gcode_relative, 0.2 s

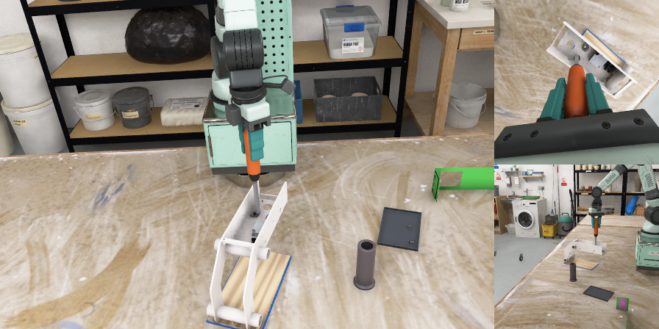R 376 23 1059, 1 0 -100, 87 50 1, 30. Camera 1247 88 1579, -84 -8 -54, -4 100 -8

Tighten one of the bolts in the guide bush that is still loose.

G91 G1 X0.1 Y0.0 Z0.3 A0.0 B0.0 C0.0 S0.0
